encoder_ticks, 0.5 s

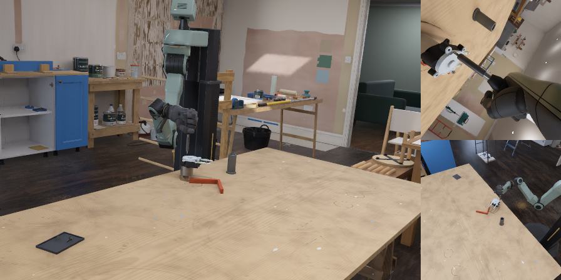R joints -32 12 122 60 -67 -128, 474 462 240, 67 74 -6, -74 67 -3, 0, tips 44 75 124, 27 47 79, 7 47 79, -13 44 72. Torso joints 505. Base. Camera 1903 1707 615, -77 -60 -22, -63 77 7
1681,2184,3435,2727,1283,595,0,44,75,124,27,47,79,7,47,79,-13,44,72,505,0,0,2048

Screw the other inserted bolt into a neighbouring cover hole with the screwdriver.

1681,2189,3437,2722,1276,605,0,43,78,122,27,55,69,8,56,72,-14,52,65,505,0,0,2048
